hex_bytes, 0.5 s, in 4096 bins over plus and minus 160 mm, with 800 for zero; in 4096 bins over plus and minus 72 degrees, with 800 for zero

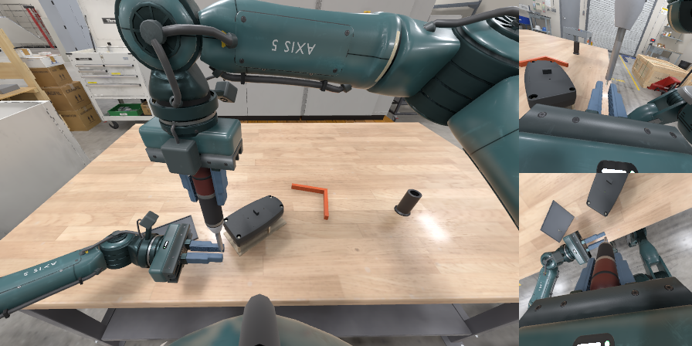R -81 215 213, 0 100 1, 99 0 -17, 34. L -90 397 214, 100 7 0, 0 0 -100, 12. Base. Head 0 39. Camera 1272, 0 63 78, 100 0 0

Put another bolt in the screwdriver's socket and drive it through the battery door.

B6793A7D17F2802800FFF81B7196C78347437FCE4B800800800800800
